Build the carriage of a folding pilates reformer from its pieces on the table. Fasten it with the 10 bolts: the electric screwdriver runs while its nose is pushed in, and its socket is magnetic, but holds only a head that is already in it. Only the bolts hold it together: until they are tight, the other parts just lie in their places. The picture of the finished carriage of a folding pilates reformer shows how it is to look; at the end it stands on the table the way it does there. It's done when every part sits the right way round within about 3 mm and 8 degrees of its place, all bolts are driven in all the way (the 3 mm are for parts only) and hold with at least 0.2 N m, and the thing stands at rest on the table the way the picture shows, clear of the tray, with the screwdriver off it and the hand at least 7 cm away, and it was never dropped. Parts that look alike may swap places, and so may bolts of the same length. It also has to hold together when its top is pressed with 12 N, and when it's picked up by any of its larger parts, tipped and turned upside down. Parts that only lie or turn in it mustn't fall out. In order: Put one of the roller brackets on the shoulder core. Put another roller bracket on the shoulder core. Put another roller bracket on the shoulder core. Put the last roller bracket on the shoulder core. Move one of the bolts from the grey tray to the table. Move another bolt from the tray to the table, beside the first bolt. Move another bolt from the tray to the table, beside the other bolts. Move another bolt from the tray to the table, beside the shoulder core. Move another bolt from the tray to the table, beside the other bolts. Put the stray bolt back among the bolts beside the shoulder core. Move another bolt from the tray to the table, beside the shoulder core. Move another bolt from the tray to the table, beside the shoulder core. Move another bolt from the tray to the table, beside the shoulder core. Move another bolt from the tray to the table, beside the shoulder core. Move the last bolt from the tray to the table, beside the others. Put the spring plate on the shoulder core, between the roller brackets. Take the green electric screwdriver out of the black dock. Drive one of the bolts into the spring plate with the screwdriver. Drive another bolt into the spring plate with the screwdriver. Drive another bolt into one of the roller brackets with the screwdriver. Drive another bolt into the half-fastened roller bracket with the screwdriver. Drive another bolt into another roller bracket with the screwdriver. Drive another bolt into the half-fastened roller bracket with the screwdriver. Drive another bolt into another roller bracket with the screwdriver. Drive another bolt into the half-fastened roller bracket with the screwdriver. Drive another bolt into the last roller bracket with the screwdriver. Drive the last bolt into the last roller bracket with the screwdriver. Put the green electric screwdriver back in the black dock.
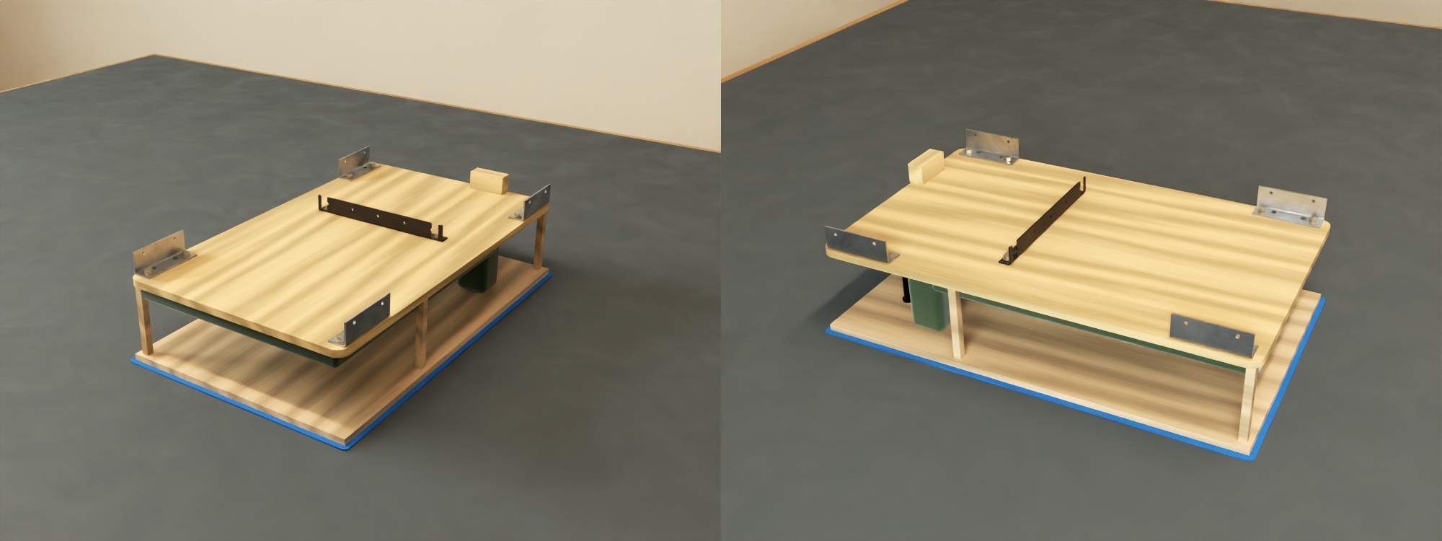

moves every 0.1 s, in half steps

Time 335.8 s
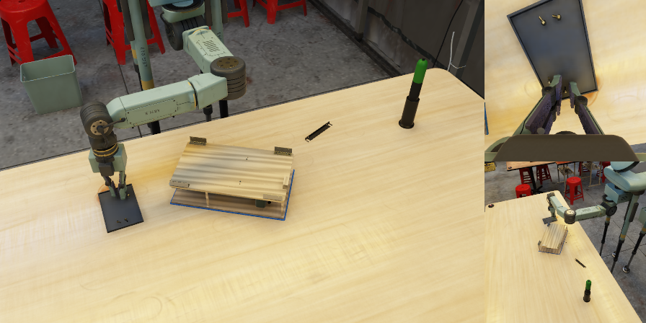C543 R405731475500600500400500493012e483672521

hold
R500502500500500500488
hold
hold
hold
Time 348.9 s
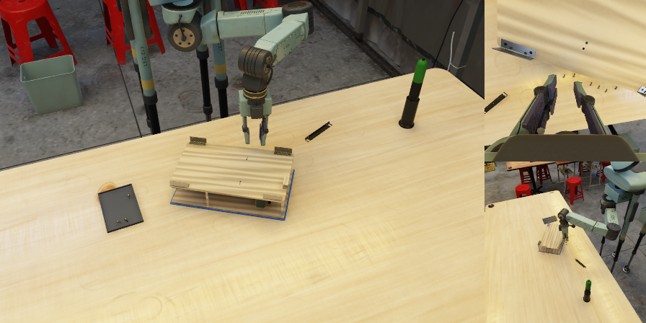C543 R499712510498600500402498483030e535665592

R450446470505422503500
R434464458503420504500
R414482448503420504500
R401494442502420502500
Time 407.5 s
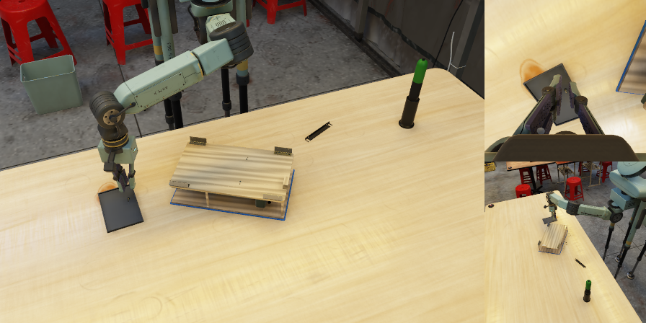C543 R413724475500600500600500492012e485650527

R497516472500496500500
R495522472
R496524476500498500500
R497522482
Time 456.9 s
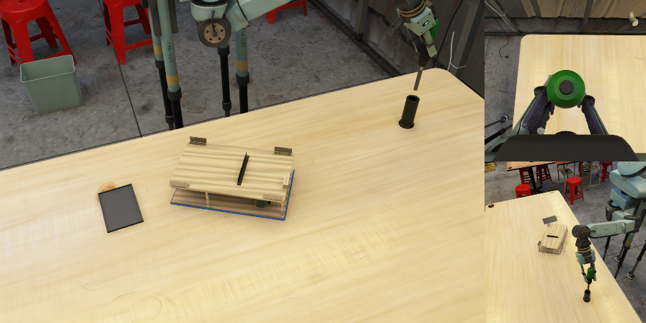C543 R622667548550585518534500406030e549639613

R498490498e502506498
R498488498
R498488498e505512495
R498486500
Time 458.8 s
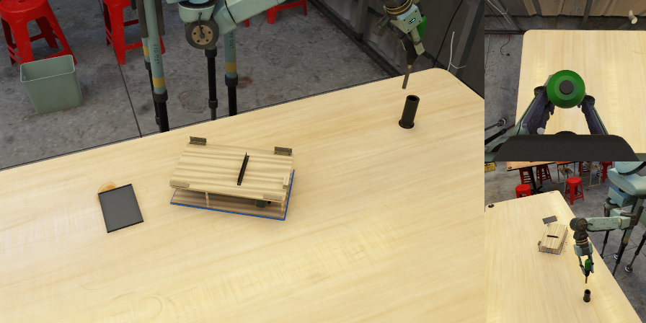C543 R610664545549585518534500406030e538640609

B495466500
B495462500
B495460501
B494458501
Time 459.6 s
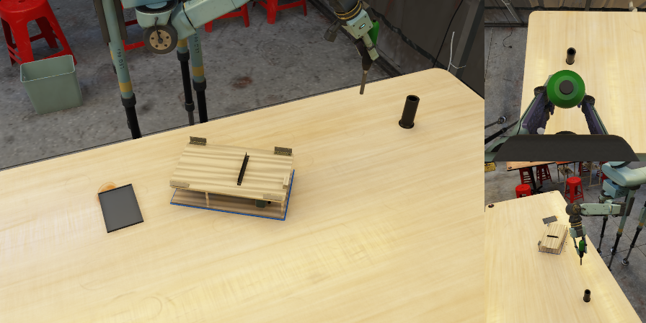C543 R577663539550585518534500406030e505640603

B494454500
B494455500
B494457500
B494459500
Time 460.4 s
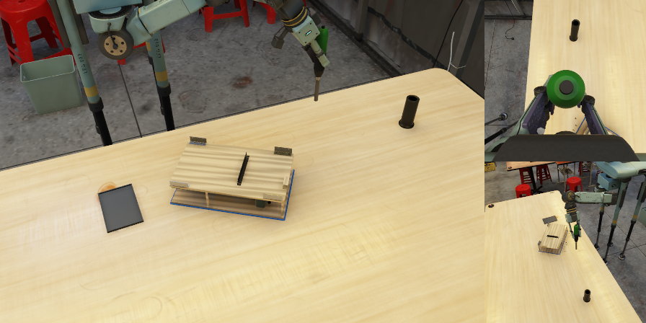C543 R543663532550585518534500406030e471640596

B496473500
B497477500
B497481500
B498485500
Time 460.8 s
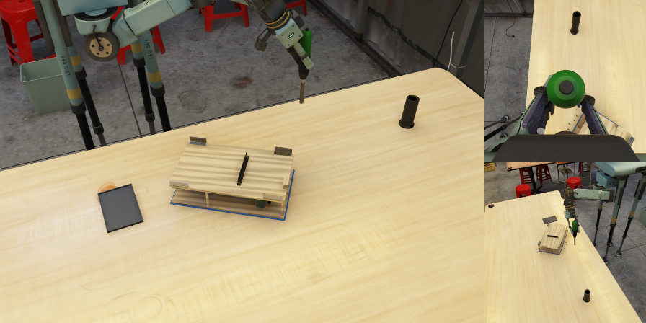C543 R533664529550585518534500406030e461640593

B499490500
hold
hold
hold
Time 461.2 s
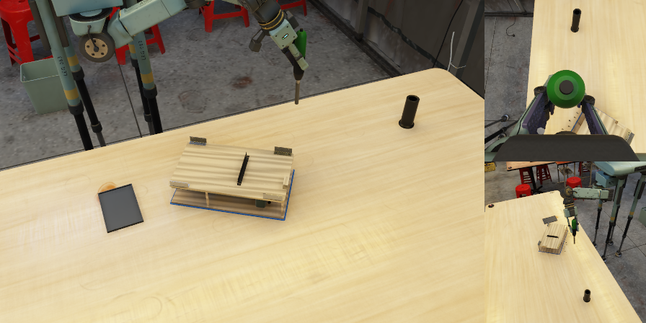C543 R531664529550585518534500406030e459640593

hold
hold
hold
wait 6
R498500500496498501500
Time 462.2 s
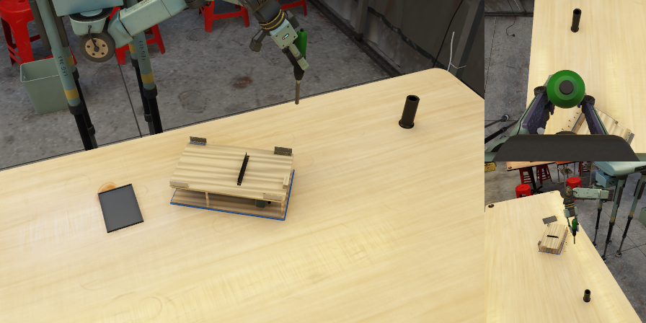C543 R531664529549585518534500406030e459640593

R494502503490494504500
R487508508483486507500
R478512512474480513500
R468522514463472519500
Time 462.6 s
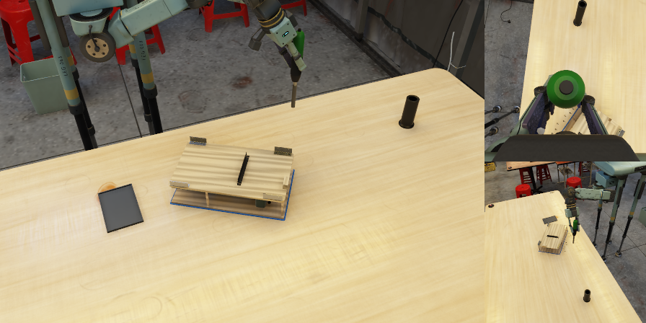C543 R528666530544589512543491410030e460642597

R462532515455464524500
R458546515452458528500
R456554518455458532500
R459562521459460533500
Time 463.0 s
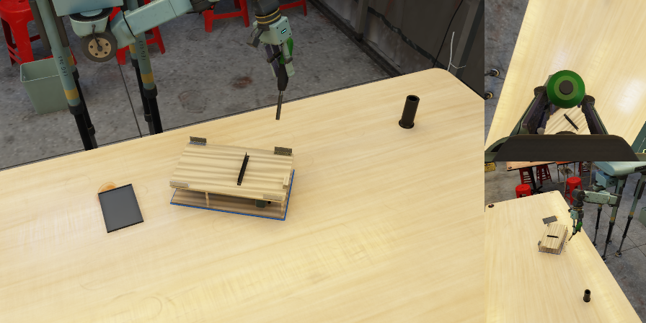C543 R520674533526596491568475431030e462651610

R464570524463460535500
R469580530467462534500
R473586533469466534500
R476588537473468533500
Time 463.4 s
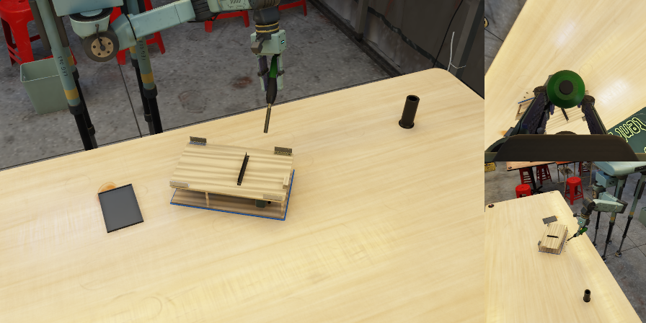C543 R513691539508596472589480459030e461668624

R477574532479474530500
R480558528484480523500
R487540518491488516500
R492522512495492509500
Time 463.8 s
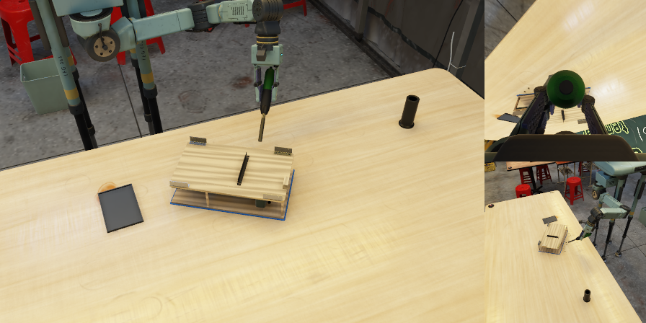C543 R509703545498592461596492474030e458681633

hold
hold
hold
hold
hold
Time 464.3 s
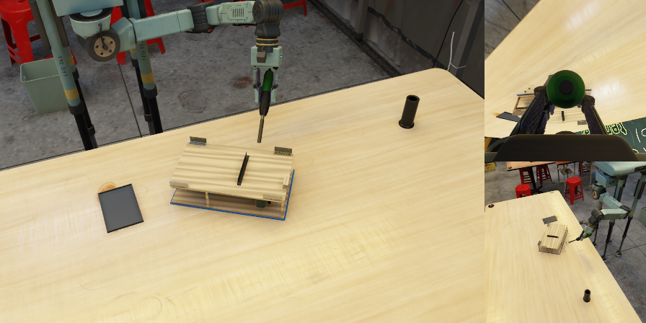C543 R509705545497592461597493476030e457682634

hold
R500498500498500500500
hold
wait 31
R500502502
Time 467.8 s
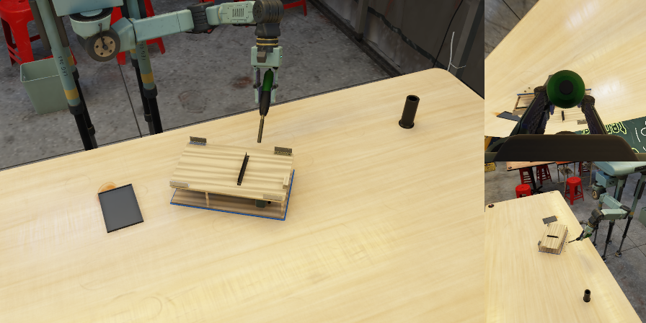C543 R509705545497592460597493476030e457682634

R500506502
R498512502
R496518501500502500500
R494522499
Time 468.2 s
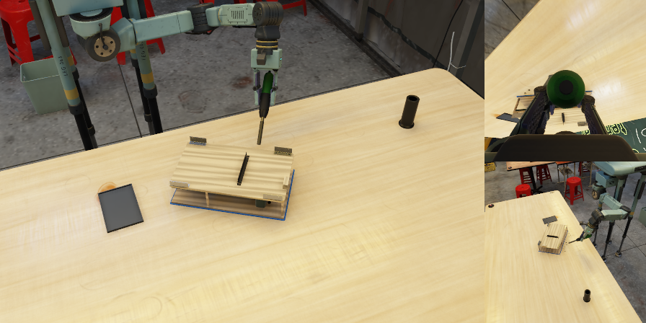C543 R509707545496592460597493476030e457684635

R494522501
R498516500
R500510502
hold
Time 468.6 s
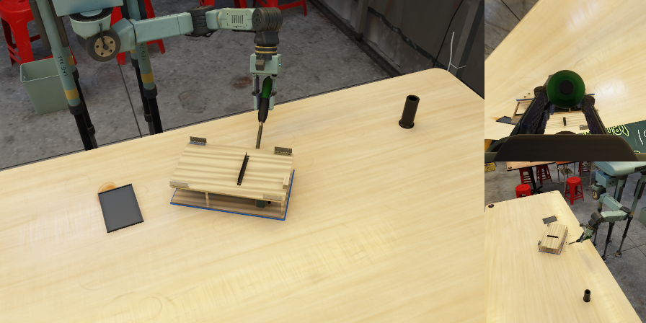C543 R508711545496592460597493475030e456686635

R500500502
hold
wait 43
R500500498
R497502496
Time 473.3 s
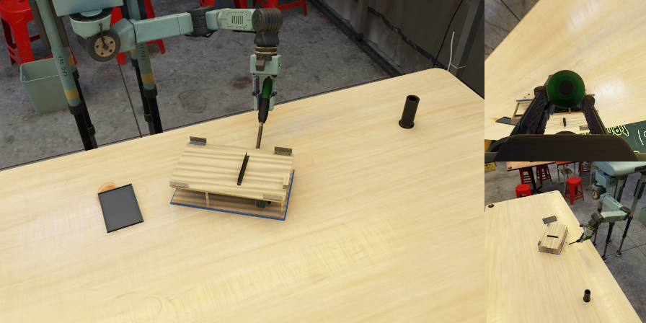C543 R508712545496592460597493475030e456686635

R497502492
R497502492
R497502492
R497504492
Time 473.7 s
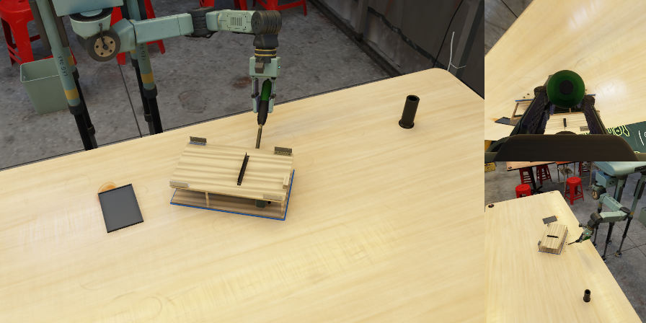C543 R507713544496592460597493475030e457687635

R497504492
R497504496
R498504498
hold
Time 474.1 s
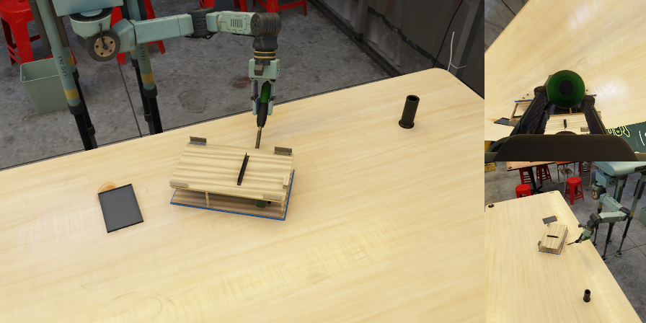C543 R507714543496592460597493475030e457687635

R498502500
R500502502
R500504502
R500498500
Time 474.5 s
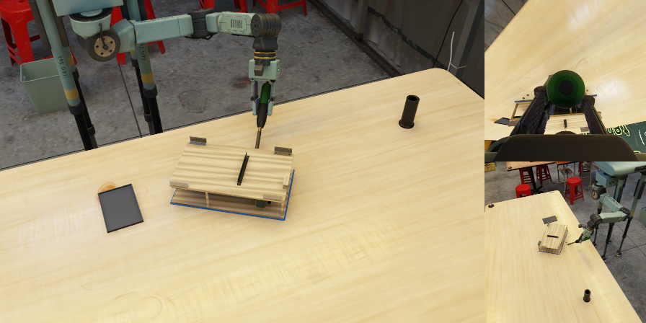C543 R507714543496591459597493475030e456688635

hold
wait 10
R500498500
R500496500
R500494498
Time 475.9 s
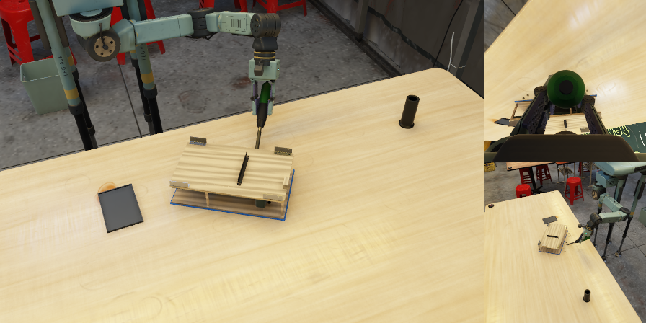C543 R507714543496592460597493475030e457688635

R499492494
R498494490
R496496487
R495496485
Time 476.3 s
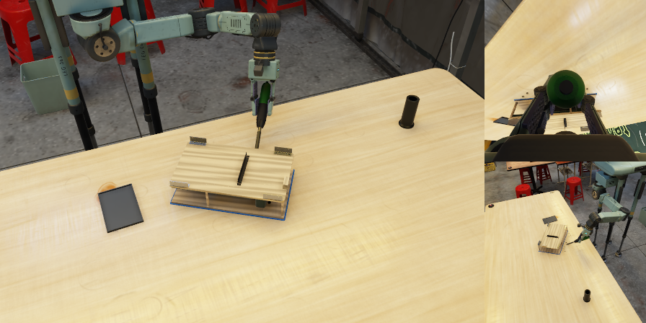C543 R506713541496592460597493475030e457687634

R495496483
R497498482500500502500
R495500483
R495500483500502500500
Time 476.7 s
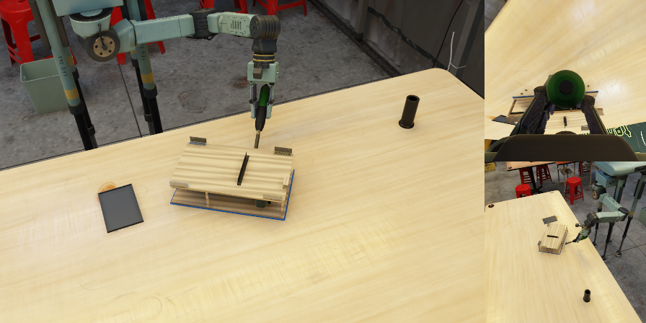C543 R506713537495592460597494475030e459686631

R497498484499502496500
R498498490498506490500
R499500494495512483500
R500502498494518475500
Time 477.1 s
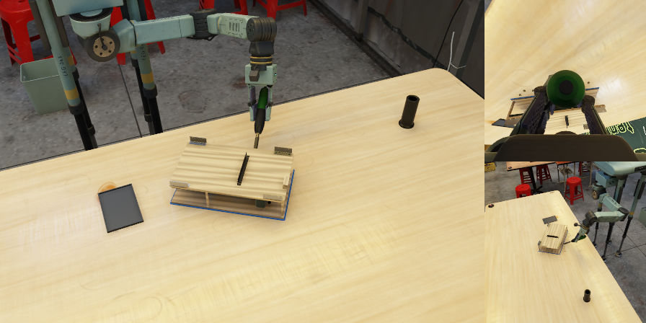C543 R505713535500591459595487471030e458687631

R500502500493522471500
R500502500494520475500
R500502500495512485500
R498502498498502498500
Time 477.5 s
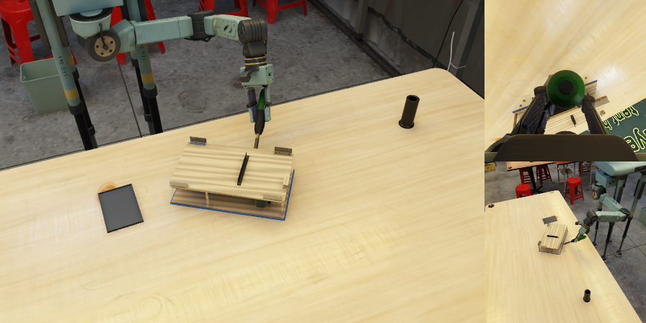C543 R505714535510589455587470460030e456690635

R498502500500492512500
R500504500502484526500
R498504502504476536500
R499504504505472542500
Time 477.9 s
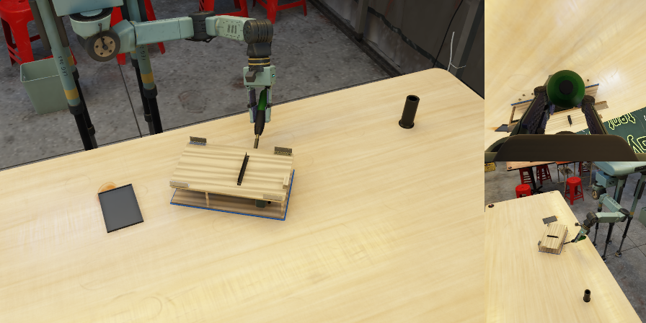C543 R505715535500590456594485469030e457690633

R499504504507470543500
R498500502509470543500
R498498500513470542500
R500496498513472540500
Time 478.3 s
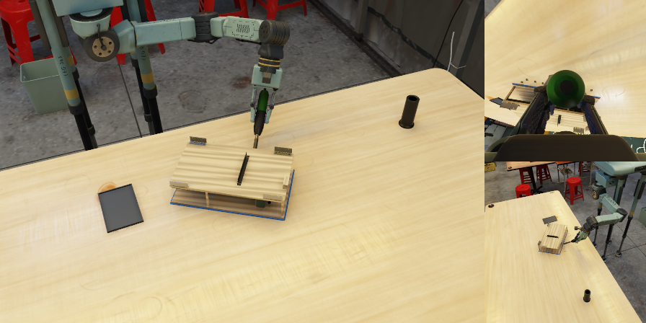C543 R505715535481589459598517490030e461687626

R500494498515474538500
R500494498514478532500
R499494496510484523500
R501496496506490513500
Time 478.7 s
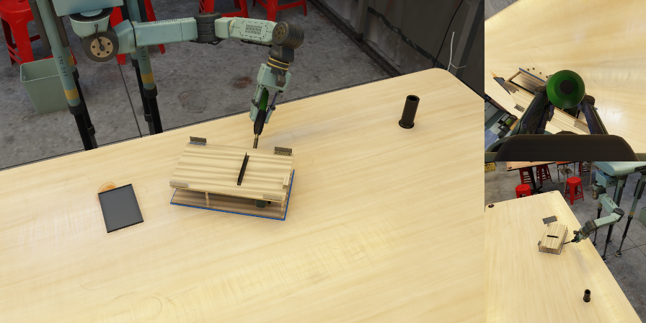C543 R505714535466586462592540508030e463685619

hold
R502500498501500496500
R500500498498506490500
R500500498495510483500
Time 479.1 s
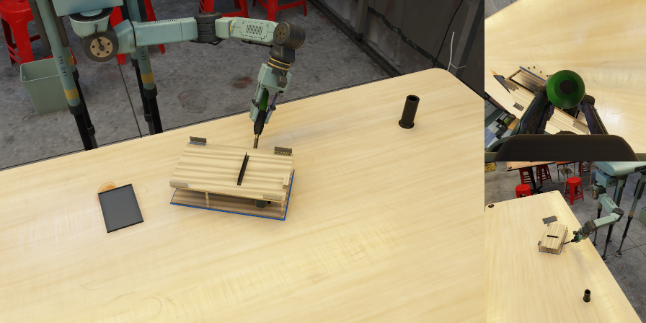C543 R505714534466587463592539508030e464684619

R502500498494516477500
R502500500493520471500
R502500500493522469500
R500498500495520470500
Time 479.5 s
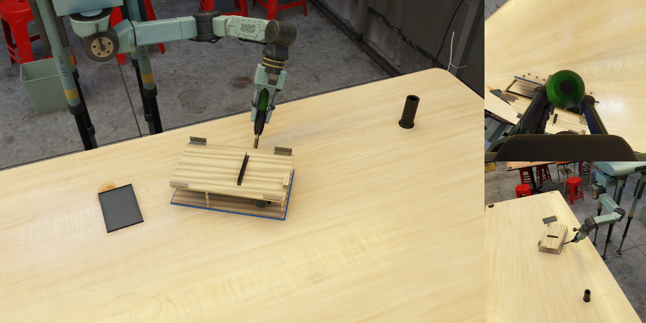C543 R505714534478590462598521493030e462685623

R500496500495518472500
R502494502498516478500
R505492503501512484500
R507484503508508486500
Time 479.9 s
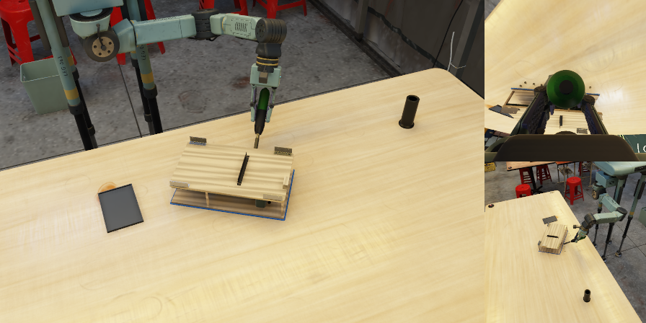C543 R505713534489592463598505482030e461684626

R506476501514508485500
R506468499518508487500
R506466499520508486500
R506470497516506489500
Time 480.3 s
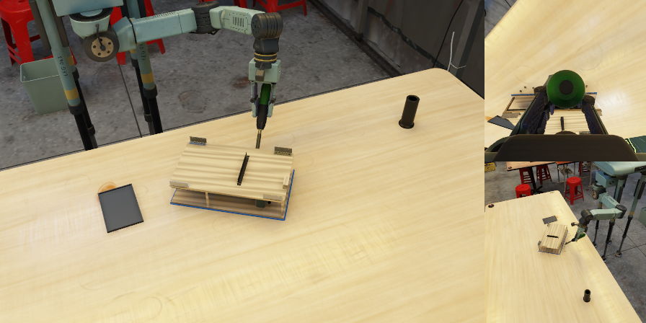C543 R507708534496597475597497476030e462676623

R504480497511504492500
R504488499505504495500
R502494500
hold
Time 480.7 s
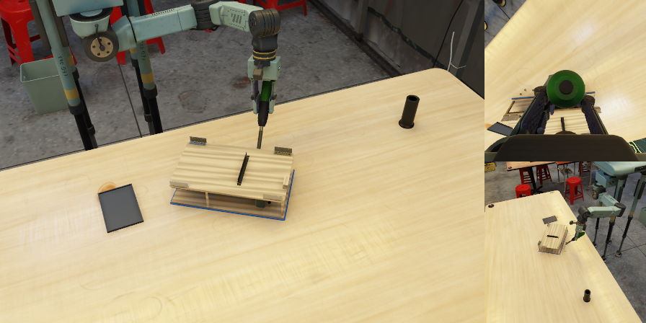C543 R507705534500598480596495473030e463672620

hold
hold
hold
hold
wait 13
